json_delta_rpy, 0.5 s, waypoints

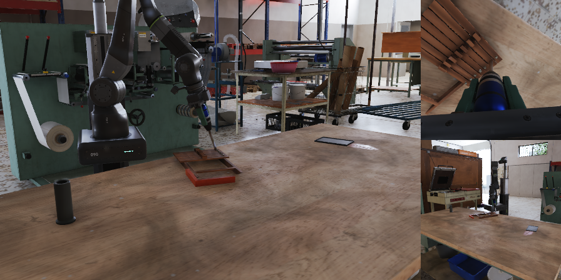R 247 351 150, 0 31 -95, -81 56 18, 36. Base. Camera 1676 -71 420, -93 29 -23, 30 95 -1

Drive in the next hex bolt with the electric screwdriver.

{"arm": {"position": {"x": 4.3, "y": -1.3, "z": 19.9}, "rotation": {"roll": 0.7, "pitch": 0.4, "yaw": 0.0}, "grip": 0.24}, "base": {"forward": -0.1, "left": 0.1, "turn_left": 0.0}}
